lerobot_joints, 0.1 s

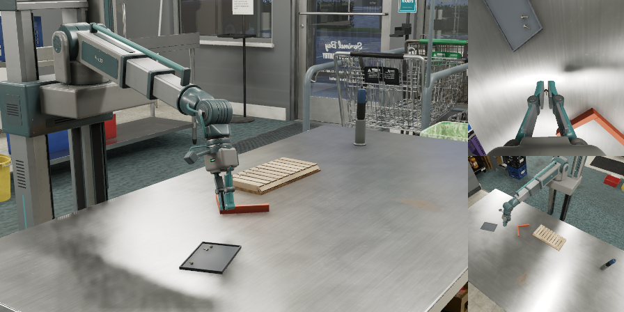R joints 13 78 108 108 -8 -59 -92, 761 -196 66, 30 -19 -94, -94 12 -32, 6. Torso joints 690. Base. Camera 1687 -1411 578, -58 78 -25, 80 59 -1
{"j1.pos": 13.4, "j2.pos": 78.0, "j3.pos": 108.2, "j4.pos": 108.2, "j5.pos": -7.8, "j6.pos": -58.8, "j7.pos": -91.8, "grip.pos": 6, "t1.pos": 690.0, "forward.pos": 0.0, "left.pos": 0.0, "turn_left.pos": 0.0}

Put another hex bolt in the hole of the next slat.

{"j1.pos": 7.2, "j2.pos": 75.5, "j3.pos": 75.5, "j4.pos": 75.4, "j5.pos": -15.1, "j6.pos": -49.9, "j7.pos": -90.6, "grip.pos": 6, "t1.pos": 690.0, "forward.pos": 0.0, "left.pos": 0.0, "turn_left.pos": 0.0}
